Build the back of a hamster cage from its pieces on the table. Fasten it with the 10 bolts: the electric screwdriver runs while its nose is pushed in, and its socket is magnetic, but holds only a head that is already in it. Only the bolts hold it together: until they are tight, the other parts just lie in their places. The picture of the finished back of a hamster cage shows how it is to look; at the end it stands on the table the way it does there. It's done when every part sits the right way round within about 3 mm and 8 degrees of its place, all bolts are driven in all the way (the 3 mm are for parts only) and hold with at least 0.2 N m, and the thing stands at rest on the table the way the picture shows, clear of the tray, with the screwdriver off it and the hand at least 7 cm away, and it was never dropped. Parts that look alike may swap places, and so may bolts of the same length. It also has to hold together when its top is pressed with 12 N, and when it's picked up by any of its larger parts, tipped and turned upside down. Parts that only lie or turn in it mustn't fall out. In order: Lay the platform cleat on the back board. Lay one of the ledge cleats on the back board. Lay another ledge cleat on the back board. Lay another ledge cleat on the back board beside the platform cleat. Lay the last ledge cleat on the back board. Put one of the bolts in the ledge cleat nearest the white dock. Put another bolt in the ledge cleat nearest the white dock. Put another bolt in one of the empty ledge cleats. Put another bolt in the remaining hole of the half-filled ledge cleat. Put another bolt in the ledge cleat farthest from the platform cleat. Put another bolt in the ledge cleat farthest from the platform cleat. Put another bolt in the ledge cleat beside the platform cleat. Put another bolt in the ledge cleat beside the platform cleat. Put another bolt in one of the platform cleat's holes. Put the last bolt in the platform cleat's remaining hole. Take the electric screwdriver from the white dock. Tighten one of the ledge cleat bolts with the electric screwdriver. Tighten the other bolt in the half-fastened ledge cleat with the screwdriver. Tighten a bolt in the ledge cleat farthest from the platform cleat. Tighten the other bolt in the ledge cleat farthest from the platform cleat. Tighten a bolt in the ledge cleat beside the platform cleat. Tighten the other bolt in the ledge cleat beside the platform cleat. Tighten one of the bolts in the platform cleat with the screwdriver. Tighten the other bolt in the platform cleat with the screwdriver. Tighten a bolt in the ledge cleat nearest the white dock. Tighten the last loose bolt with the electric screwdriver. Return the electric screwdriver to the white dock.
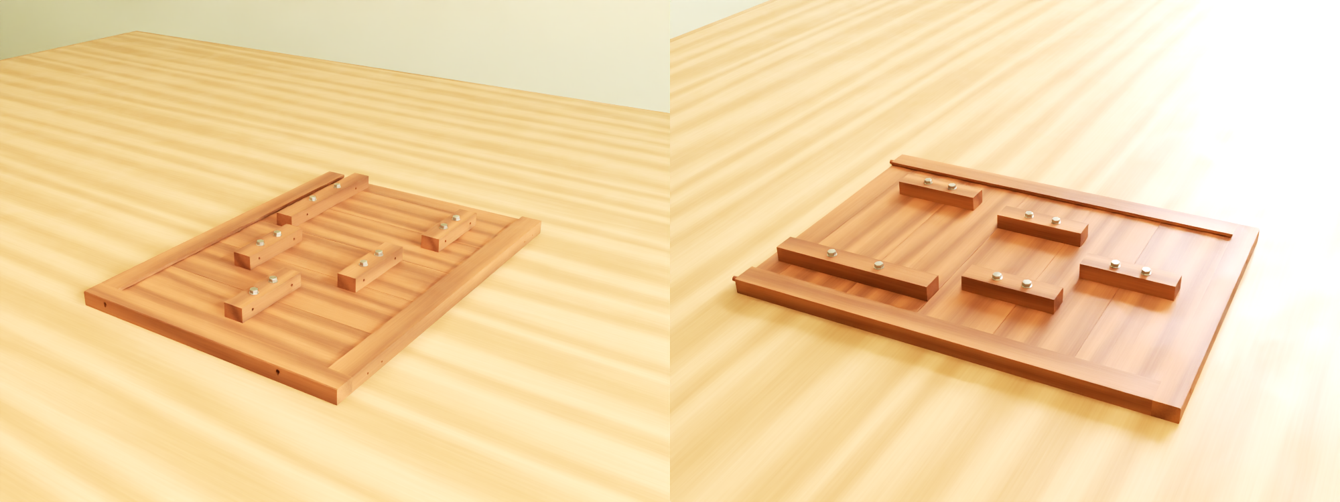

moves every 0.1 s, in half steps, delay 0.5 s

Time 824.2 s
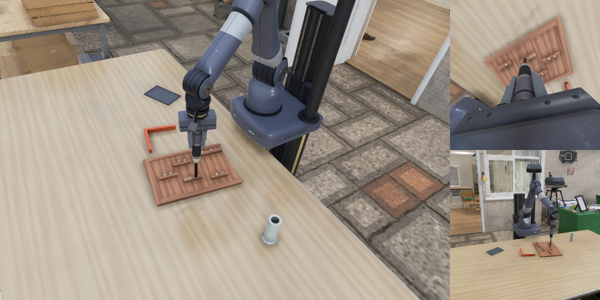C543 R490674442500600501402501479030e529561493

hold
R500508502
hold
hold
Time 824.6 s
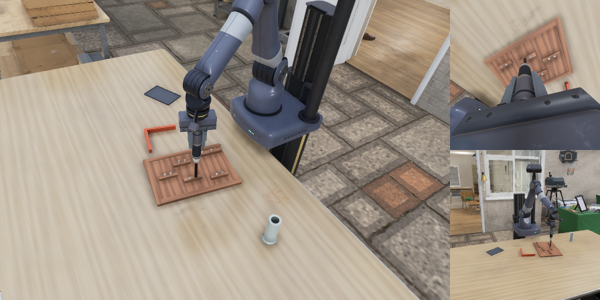C543 R490674442500600501402500479030e529561493

hold
hold
R502508502
hold
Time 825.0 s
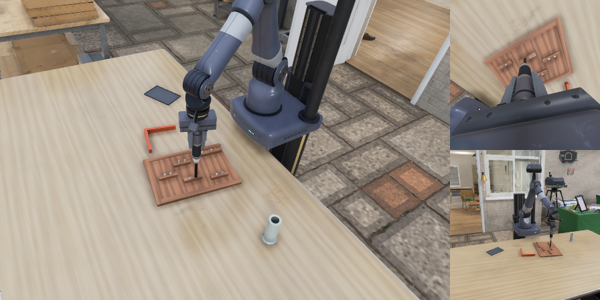C543 R490674442500600501402500479030e529561493

hold
hold
R500508502
hold
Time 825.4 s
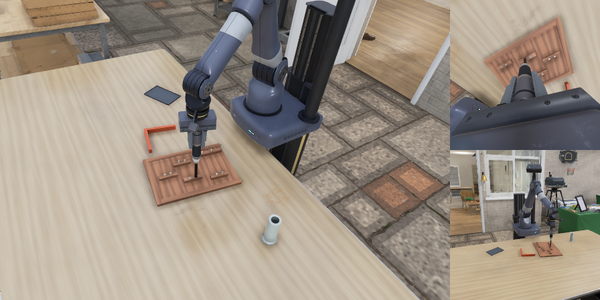C543 R490674442500600501402500478030e529561493

hold
hold
hold
hold
hold
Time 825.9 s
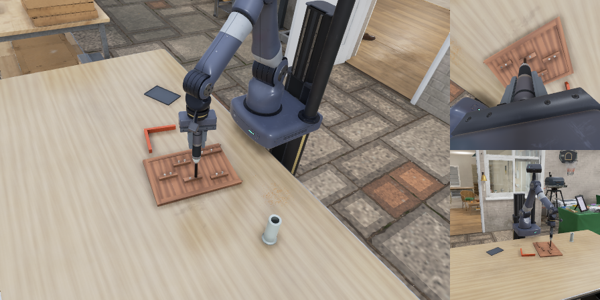C543 R490674442500600501402500478030e529561493

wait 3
R496504501501500496500
R488498498501500492500
R476498497502500484500
R464500497501500476500
R456506496502502470500
R452508496502502468500
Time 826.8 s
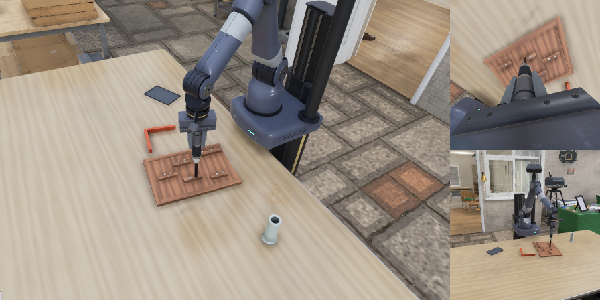C543 R490674442500600501402500479030e529561493

R452510496502500468500
R456512496502500470500
R466510497503500478500
R474508499502500484500
